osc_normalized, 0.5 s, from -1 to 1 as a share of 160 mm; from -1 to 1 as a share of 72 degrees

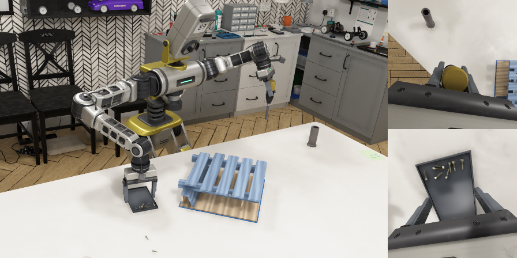R 354 -463 13, 1 0 -100, -39 -92 0, 96. L 394 285 284, 39 15 -91, 34 -94 -1, 36. Base. Camera 1391 -1341 944, -61 67 -42, 72 69 7

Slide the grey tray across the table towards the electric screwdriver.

[-0.407, 0.169, 0.013, -0.003, 0.003, 0.016, -0.45, 0.000, 0.000, 0.000, 0.000, 0.000, 0.000, 0.52, 0.000, 0.000, 0.000]
